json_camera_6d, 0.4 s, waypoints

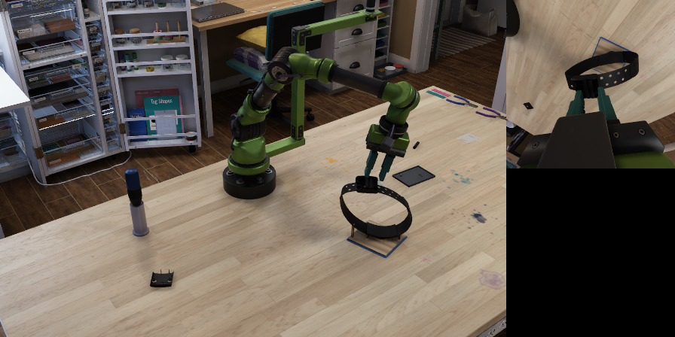R 312 11 1470, -20 83 53, 97 24 -1, 28. Camera 1757, -3 -86 -52
{"arm": {"position": [0.312, 0.011, 1.470], "rotation": [0.131, -0.511, 0.850, 0.971, 0.240, -0.006], "gripper": 0.028}}

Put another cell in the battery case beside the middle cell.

{"arm": {"position": [0.313, 0.008, 1.467], "rotation": [0.132, -0.510, 0.850, 0.971, 0.241, -0.006], "gripper": 0.028}}
